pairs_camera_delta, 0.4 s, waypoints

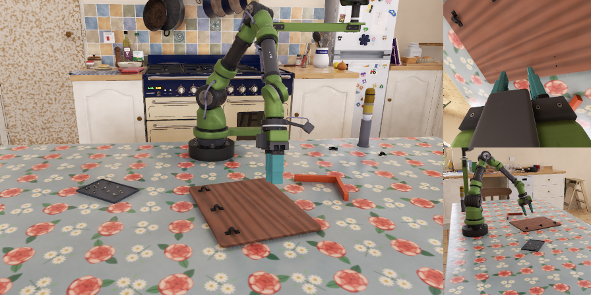R 136 79 936, -1 100 0, -12 0 99, 44. Camera 433, 1 -95 -31

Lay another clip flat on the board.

position x=+70 y=-3 z=+10 rotation rx=-4.7 ry=+37.8 rz=-12.7
